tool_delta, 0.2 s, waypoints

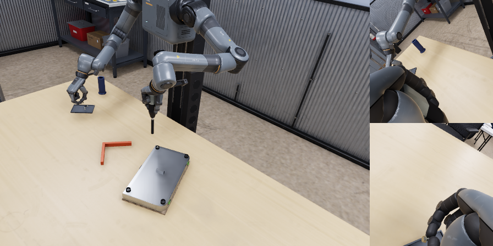R -487 792 1243, 19 98 -4, -69 11 -71, 0, tips 17 39 107, 24 51 108, 6 44 68, -13 41 60. L -76 606 953, 1 100 0, 55 0 -83, 24, tips 16 -28 123, 25 -68 124, 6 -70 124, -14 -43 57. Base. Camera 848, 5 57 82, 100 -9 0

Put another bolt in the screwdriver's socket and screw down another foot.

R514498492511514504500t502502499i500498499m500500500r500499502 L490477468500500499485t505466486i500517495m500519492r500501501 B500500501
